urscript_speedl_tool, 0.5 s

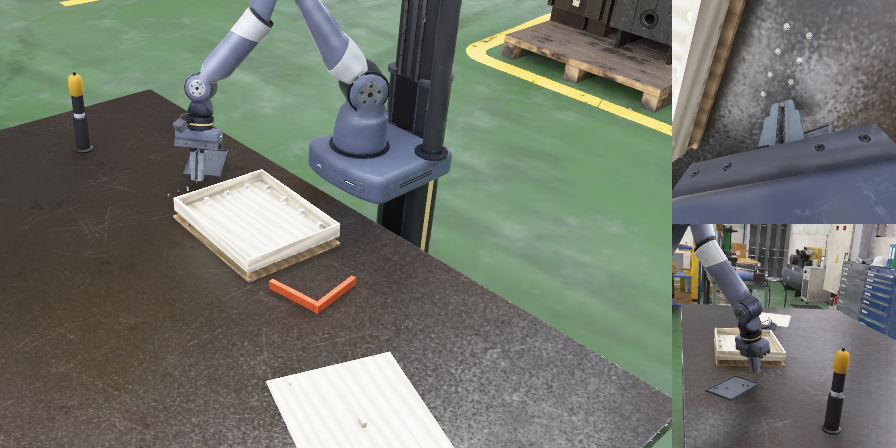R -294 1033 1826, -3 96 -29, -99 1 15, 6. Base. Camera 1062, 3 54 84, 100 -5 0

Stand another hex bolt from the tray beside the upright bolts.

speedl(in_tool([-0.005, 0.001, 0.022, 0.00, -0.01, -0.05]), a=5)
rq_move(247)
set_base([0.000, 0.000, 0.000])
